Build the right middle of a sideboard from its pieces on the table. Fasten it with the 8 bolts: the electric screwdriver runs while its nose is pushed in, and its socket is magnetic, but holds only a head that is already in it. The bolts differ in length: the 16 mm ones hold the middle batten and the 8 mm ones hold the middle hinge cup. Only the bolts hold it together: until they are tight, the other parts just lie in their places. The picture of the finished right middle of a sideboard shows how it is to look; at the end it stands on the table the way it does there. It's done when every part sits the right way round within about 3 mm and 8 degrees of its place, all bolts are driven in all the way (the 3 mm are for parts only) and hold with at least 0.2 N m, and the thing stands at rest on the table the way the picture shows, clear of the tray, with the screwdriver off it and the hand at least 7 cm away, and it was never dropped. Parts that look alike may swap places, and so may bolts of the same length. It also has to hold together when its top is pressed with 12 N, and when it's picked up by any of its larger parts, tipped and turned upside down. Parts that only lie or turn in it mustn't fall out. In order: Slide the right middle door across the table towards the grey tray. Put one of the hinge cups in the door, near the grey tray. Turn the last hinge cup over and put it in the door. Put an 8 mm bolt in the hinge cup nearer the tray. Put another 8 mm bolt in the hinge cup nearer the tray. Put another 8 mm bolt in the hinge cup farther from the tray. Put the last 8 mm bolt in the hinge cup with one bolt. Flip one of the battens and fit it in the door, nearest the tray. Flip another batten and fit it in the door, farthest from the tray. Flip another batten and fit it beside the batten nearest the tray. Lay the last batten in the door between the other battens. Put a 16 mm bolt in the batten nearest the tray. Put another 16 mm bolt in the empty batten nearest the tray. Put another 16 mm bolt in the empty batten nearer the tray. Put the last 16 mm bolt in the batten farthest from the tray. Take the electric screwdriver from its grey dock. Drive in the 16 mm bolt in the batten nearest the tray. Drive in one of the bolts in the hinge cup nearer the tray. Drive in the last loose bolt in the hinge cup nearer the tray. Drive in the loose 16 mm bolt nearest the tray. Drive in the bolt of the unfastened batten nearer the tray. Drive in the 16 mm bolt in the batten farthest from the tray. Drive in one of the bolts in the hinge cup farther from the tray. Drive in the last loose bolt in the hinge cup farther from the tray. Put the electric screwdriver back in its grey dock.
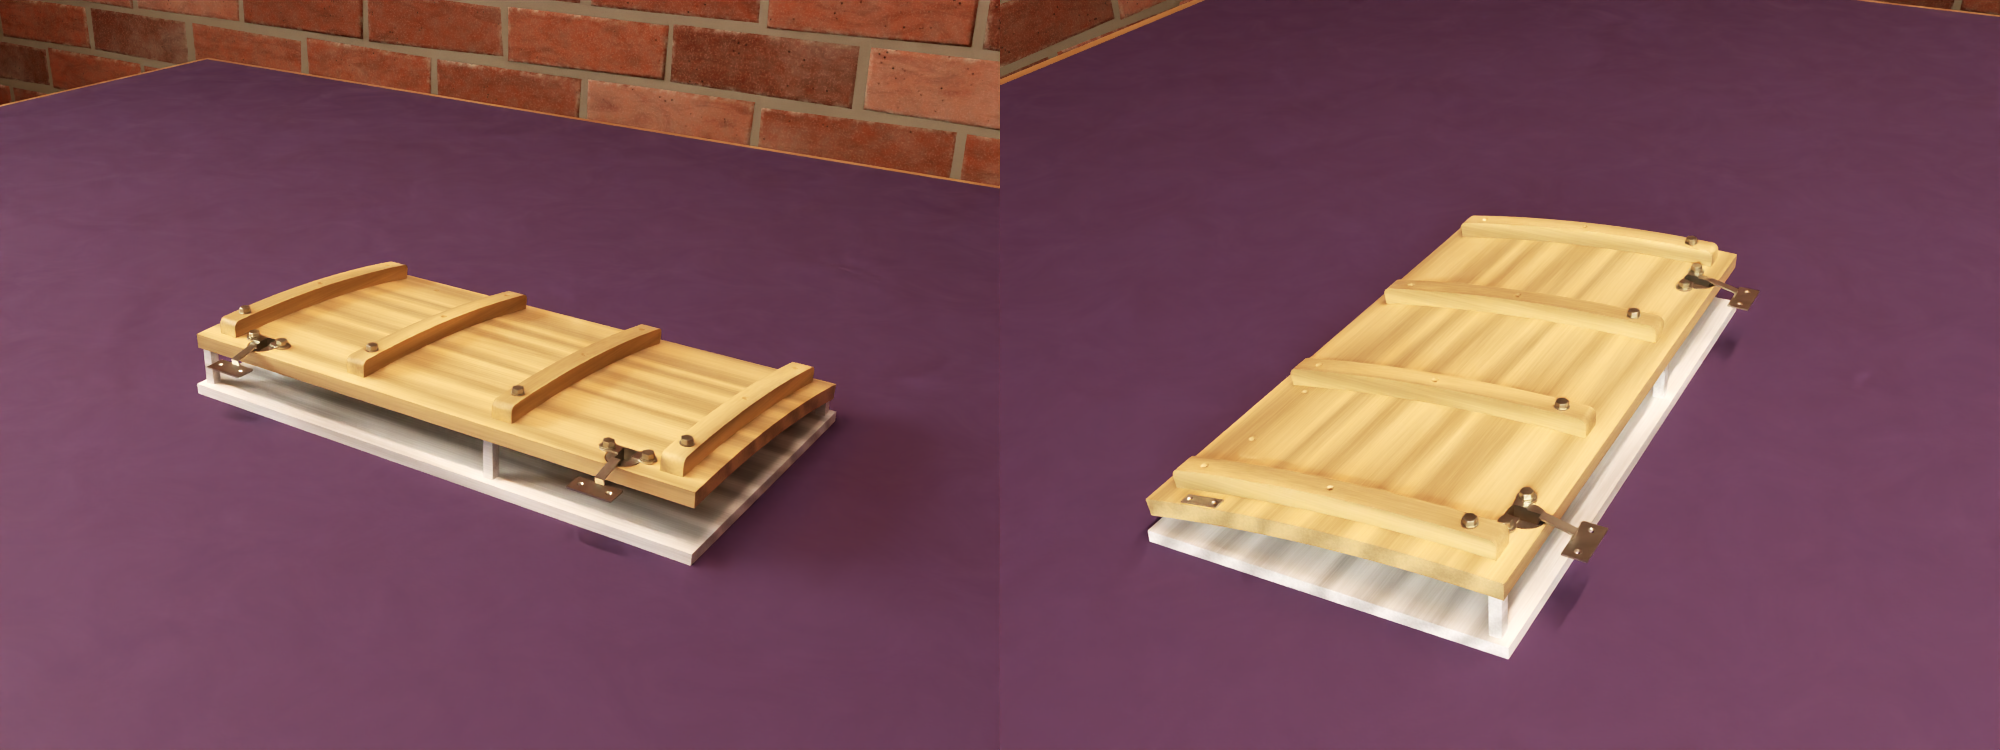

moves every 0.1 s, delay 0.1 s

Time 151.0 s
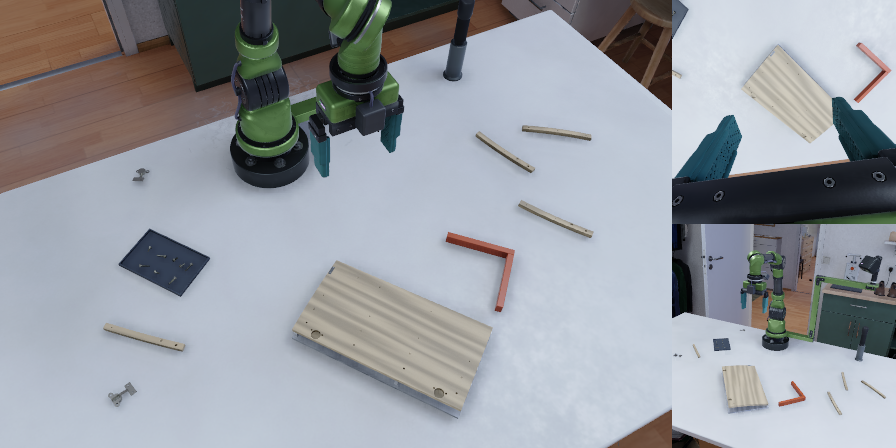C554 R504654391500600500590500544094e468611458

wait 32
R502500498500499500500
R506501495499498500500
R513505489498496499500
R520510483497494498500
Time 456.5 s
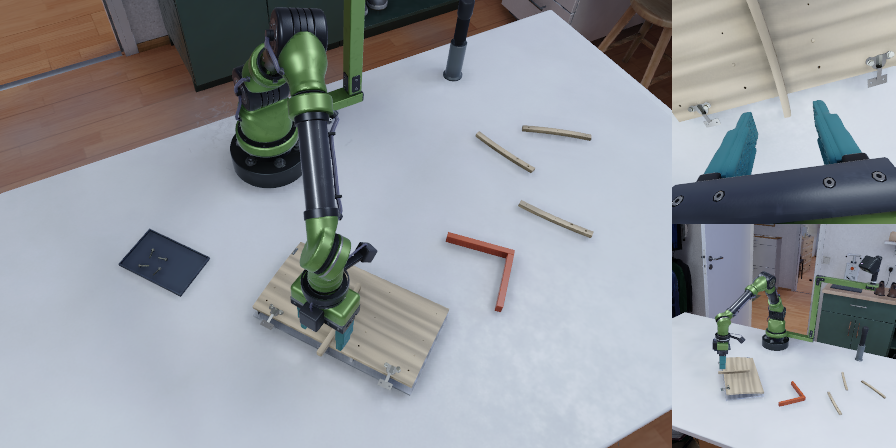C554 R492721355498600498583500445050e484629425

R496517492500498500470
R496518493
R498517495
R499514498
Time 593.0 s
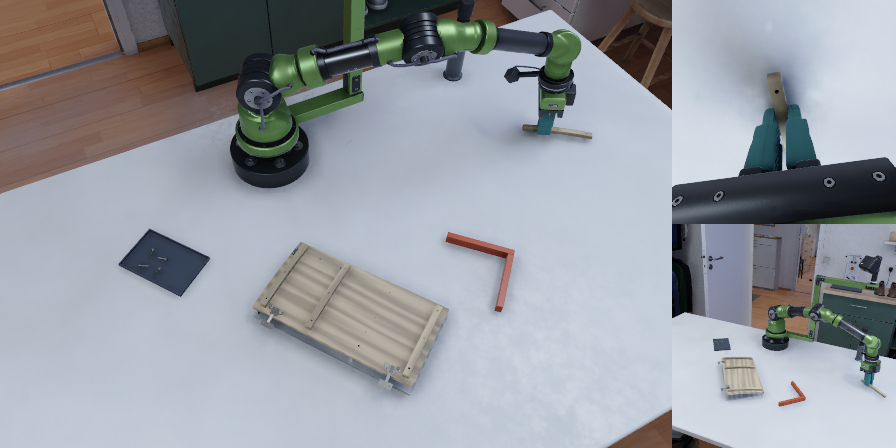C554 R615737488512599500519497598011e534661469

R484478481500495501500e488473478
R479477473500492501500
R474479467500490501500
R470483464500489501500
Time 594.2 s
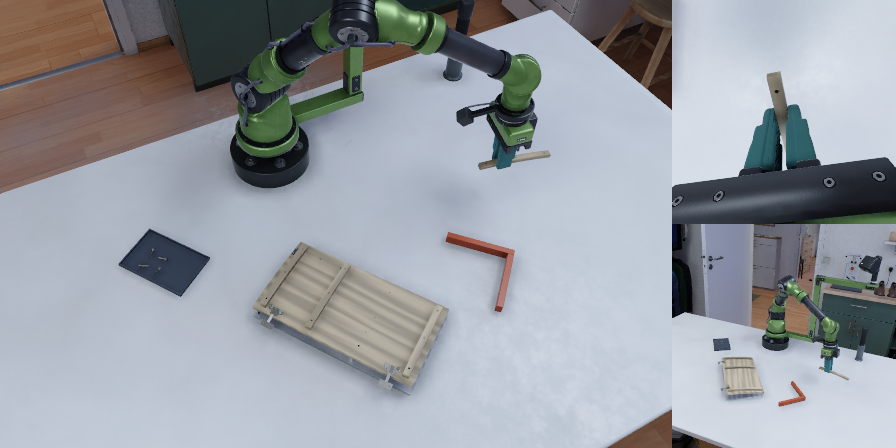C554 R576719443508600504471499596011e501629439

R467497459500489501500e473493483
R467499459499488501500
R467499459499488501500
R467499459499488501500
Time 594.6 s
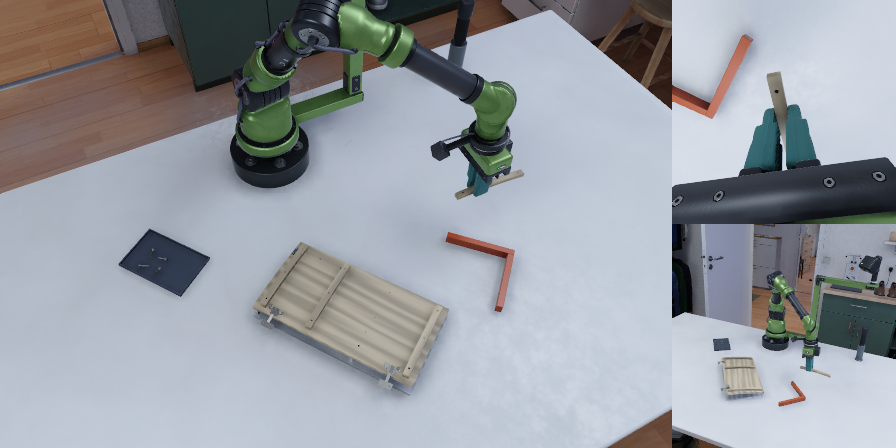C554 R561718425506600504455499589011e489625433

R466499459499488501500
R466498459499488501500
R467499460499488501500
R468501460499488501500
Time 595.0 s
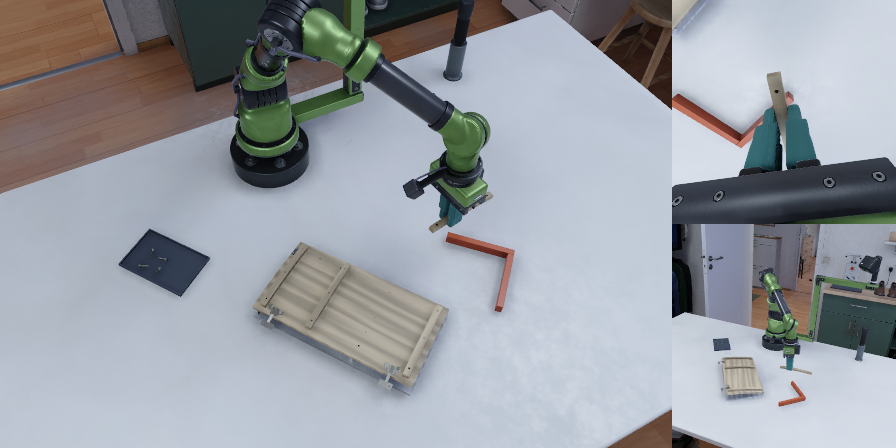C554 R546718407504600504439499579011e479624429

R468502460499488501500
R468502460499488501500
R468504459499488501500
R468506459499489500500e482510484
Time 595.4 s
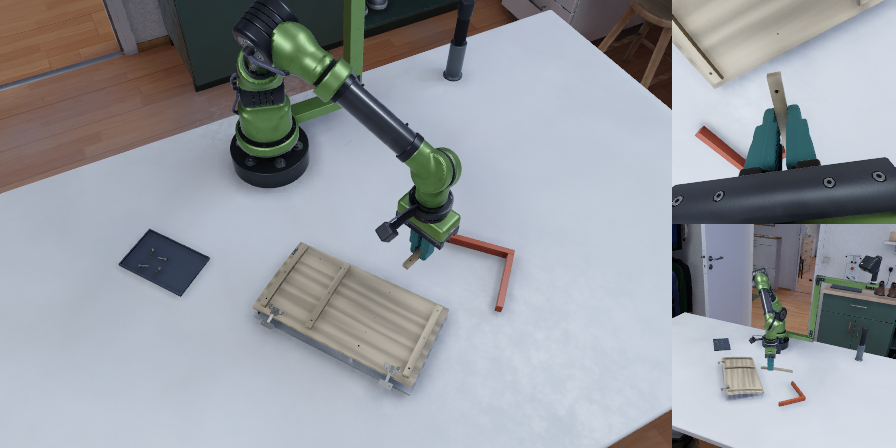C554 R531719389502600504425499567011e472626424

R469508461500489500500
R471510464499489500500
R474512469499491500500
R479512474499493500500
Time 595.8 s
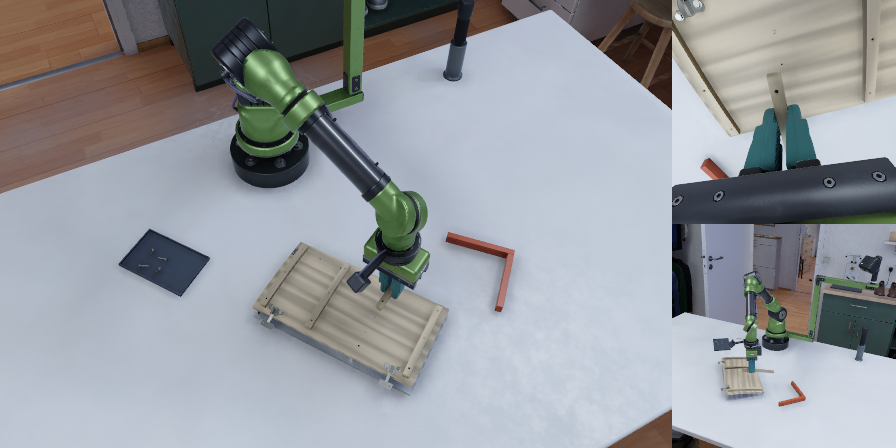C554 R518723373502600504416500554011e465631417

R485512480499494501500
R489511486499496501500
R494509493500498500500
R497505496
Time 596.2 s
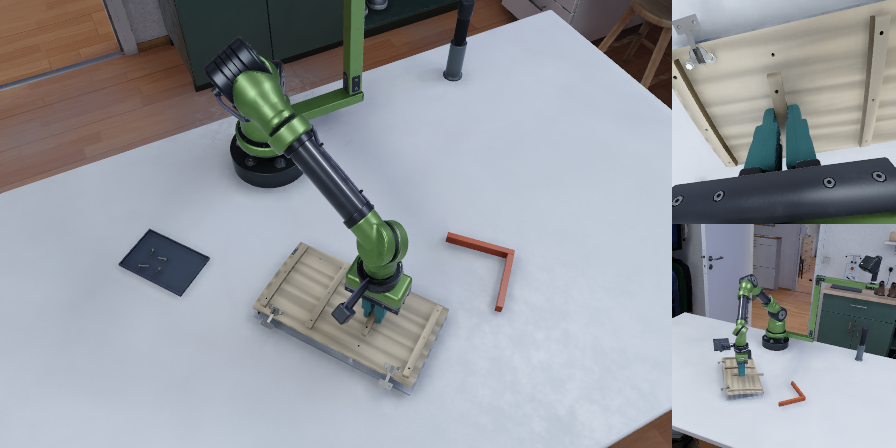C554 R513728367501600503412499548011e463635413

R499502498
hold
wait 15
R499500499
R498501497500499500500
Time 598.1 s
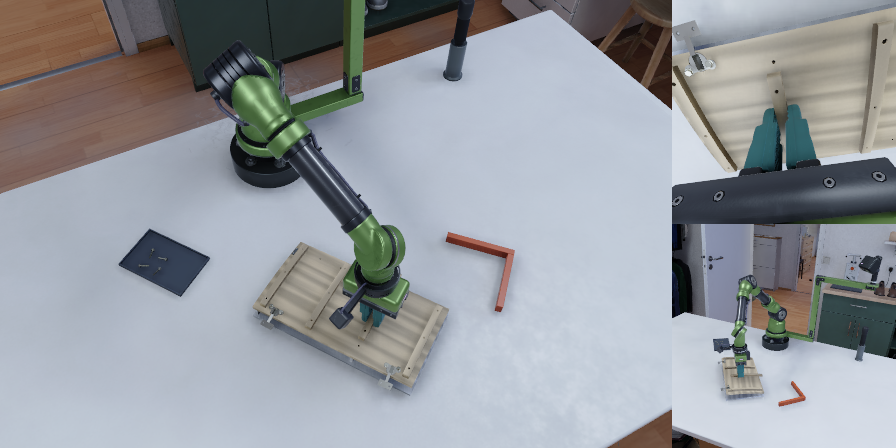C554 R513729366501600503412499548011e463635413

R496502494
R495503491
R494504490500500499500
R496503494
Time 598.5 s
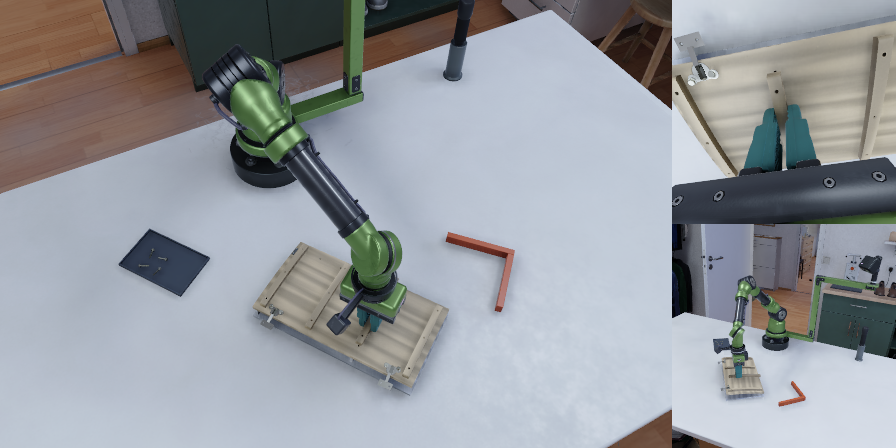C554 R511730363501600503412500547011e462637411

R499503498
R500504499
R500504500
R500503500
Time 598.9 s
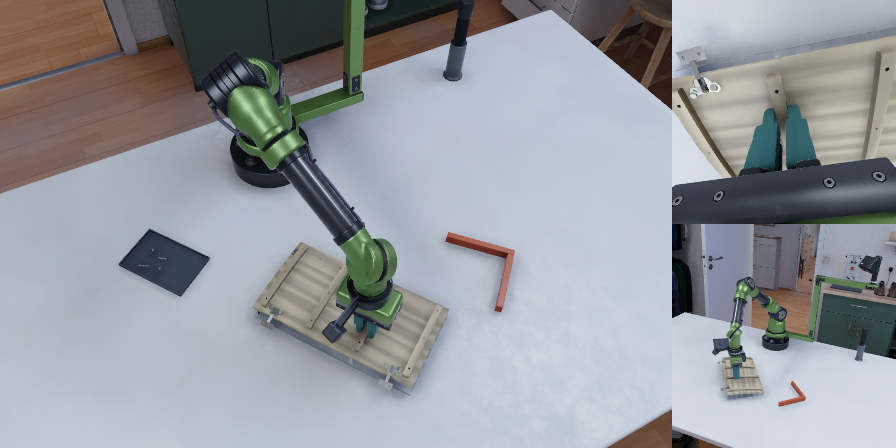C554 R510731362502600503412500548011e462638410

R500502500
R500501500
hold
hold
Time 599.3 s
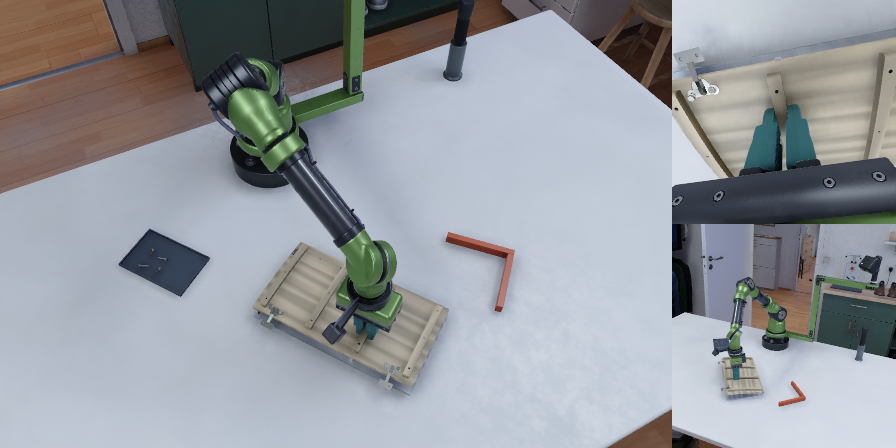C554 R510732362502600503412500548011e462638410

hold
R500501500500500500515
R500501500500500500509
hold
hold
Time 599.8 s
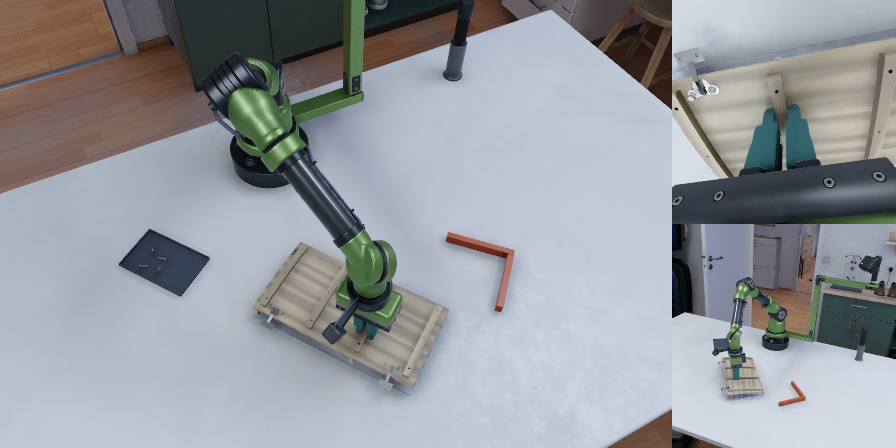C554 R510732362502600503412500548015e462638410

R500500500
R499497500
R500493500500500500514
R500488500
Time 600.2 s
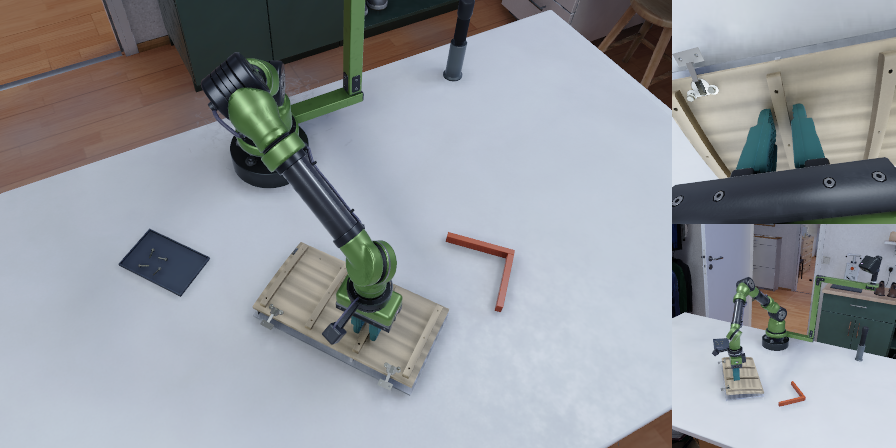C554 R510731362502600503412500548020e462637411

R500485500500500500524
R500486500
R500490500
R500495500
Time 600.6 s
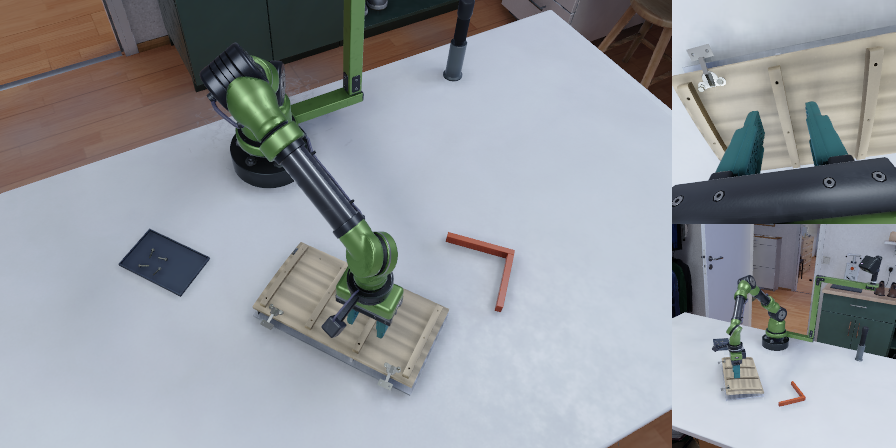C554 R510725362502600503412500548044e462635413

hold
hold
hold
Re513493507
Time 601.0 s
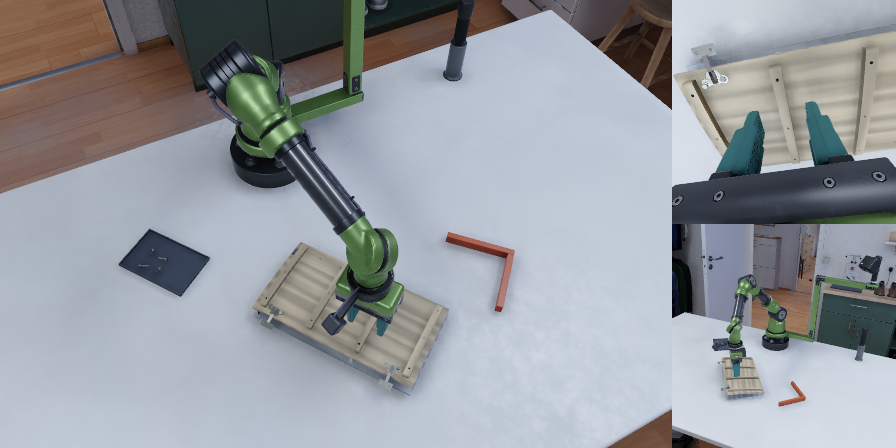C554 R510725362502600503412500548044e462635413

hold
hold
hold
hold
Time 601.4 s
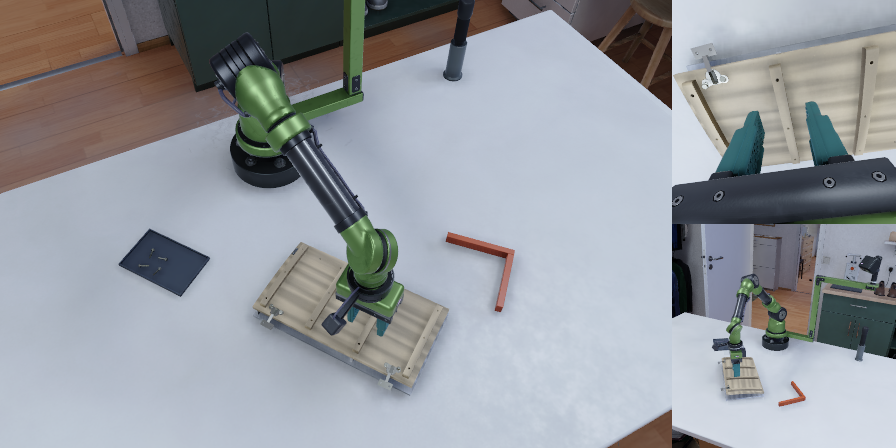C554 R510725362502600503412500548044e465633415

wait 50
R499499500
R495496502500503500500
R490492505500508500503
R480489509500516500500
R471489513500523500497
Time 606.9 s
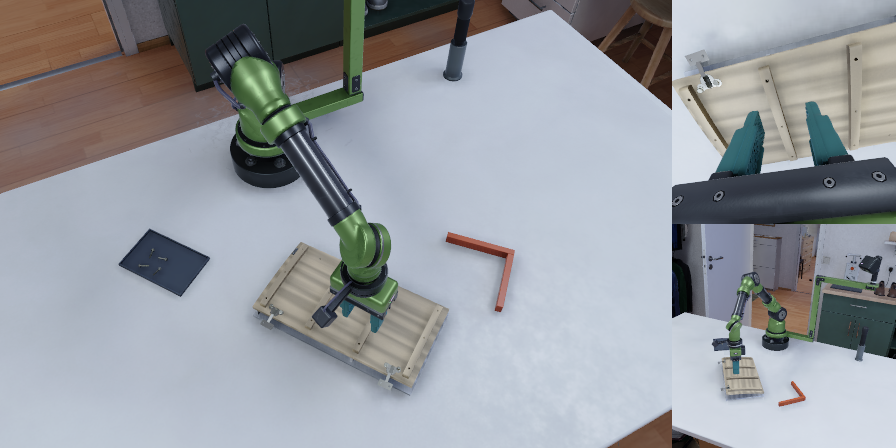C554 R505722365502600503419500559047e462629419

R463490517500529500500
R458491520501534500493
R455494521501537500500
R454497522501538500500
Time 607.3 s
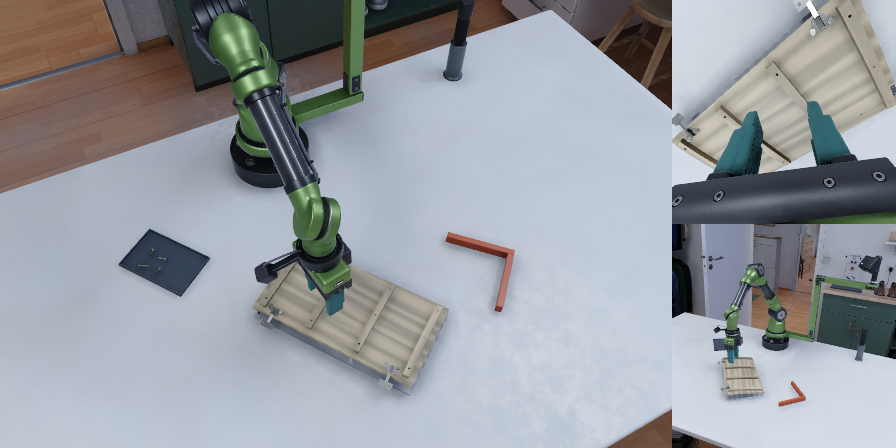C554 R487718373504600501458501591040e457620432

R453500521501538500500
R452501520500538500497
R452502521500537501500
R453503522501537500500
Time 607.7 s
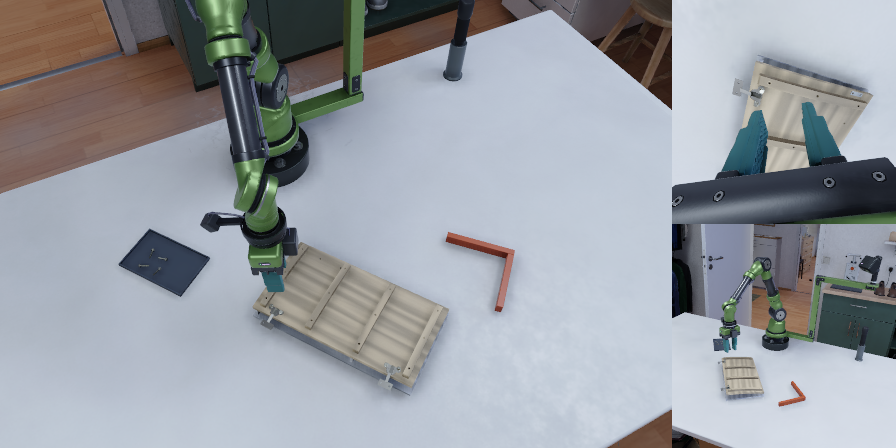C554 R466718383504600498516501599037e455614445

R453505522501538500500
R452507521501538500497
R452509519500537500500
R452510518500536501500
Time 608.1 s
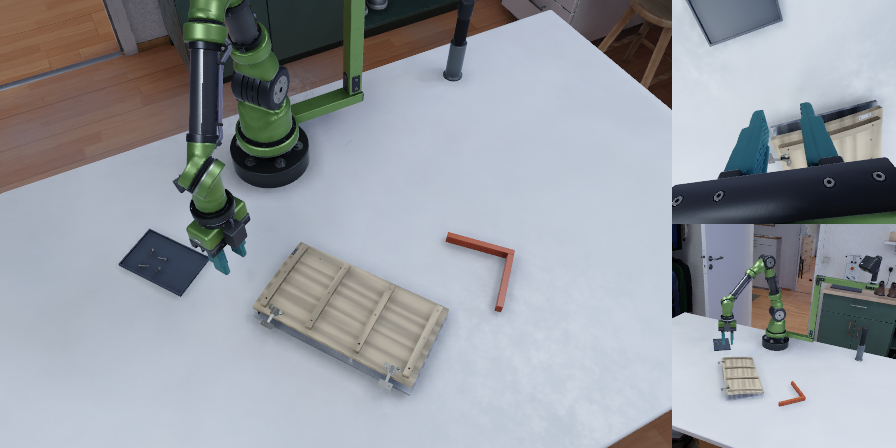C554 R445721392504600496568500573034e453612452

R451511518500536501500e496501499
R451512519500536500500
R455512520500535500500
R459513521500534500497e493503492
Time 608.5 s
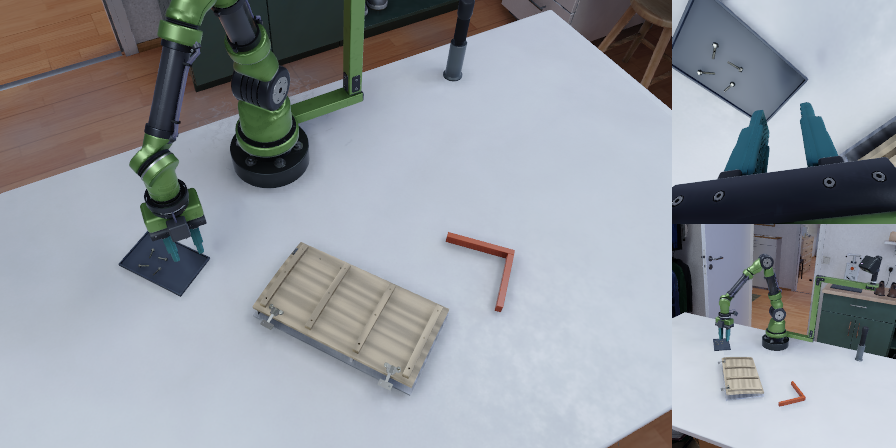C554 R424726401502600495597500526034e450613451

R463514522501531500500
R468514521501526501496e493505489
R476514517500520501500
R485513513500514500500
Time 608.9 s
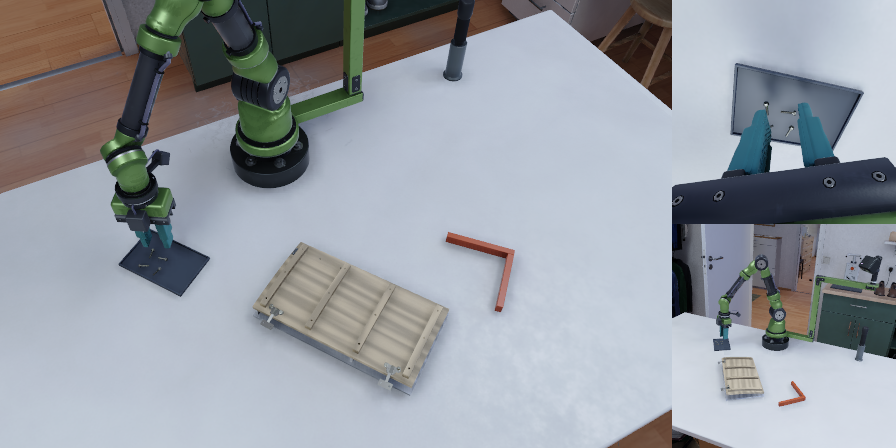C554 R410733410500600495599500485030e447615446

R492509508500509500500
R496506504500504501500
R498503502500502501500
hold
